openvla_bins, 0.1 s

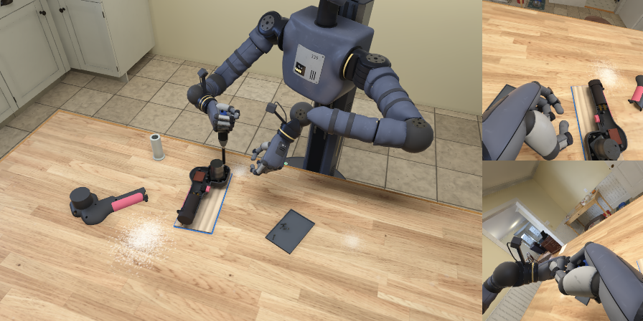R 5 -128 1187, 96 24 -16, -28 62 -73, 0, tips 35 65 102, 20 40 67, 6 37 69, -9 31 65, -22 29 64. L 32 10 1172, -65 31 70, 10 -88 47, 4, tips 18 -33 106, 18 -61 108, 6 -43 74, -10 -40 66, -21 -39 60. Base. Camera 1016, 0 -71 -70

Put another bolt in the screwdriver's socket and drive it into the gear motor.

128 128 128 128 128 128 0 128 128 128 128 128 128 128 128 128 128 128 128 128 128 128 128 128 128 128 128 128 11 128 128 128 128 128 128 128 128 128 128 128 128 128 128 128 128 128 128
